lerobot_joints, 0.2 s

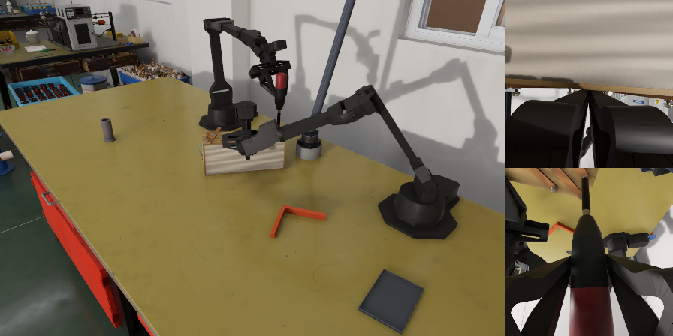R joints 79 -10 105 0 38 -1, 149 -24 275, 14 73 -67, -98 19 0, 36. L joints 49 38 77 78 72 -111, 273 -65 135, -57 -76 -31, 80 -60 -1, 0. Camera 1002 781 664, -58 -64 -50, -74 67 1
{"right_j1.pos": 78.7, "right_j2.pos": -10.4, "right_j3.pos": 104.6, "right_j4.pos": 0.1, "right_j5.pos": 38.0, "right_j6.pos": -0.6, "right_grip.pos": 54, "left_j1.pos": 49.1, "left_j2.pos": 38.2, "left_j3.pos": 77.1, "left_j4.pos": 77.9, "left_j5.pos": 71.8, "left_j6.pos": -110.7, "left_grip.pos": 0}

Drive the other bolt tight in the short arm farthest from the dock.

{"right_j1.pos": 78.7, "right_j2.pos": -10.4, "right_j3.pos": 105.1, "right_j4.pos": -0.1, "right_j5.pos": 37.4, "right_j6.pos": -0.3, "right_grip.pos": 39, "left_j1.pos": 49.1, "left_j2.pos": 38.2, "left_j3.pos": 77.1, "left_j4.pos": 77.9, "left_j5.pos": 71.8, "left_j6.pos": -110.7, "left_grip.pos": 0}
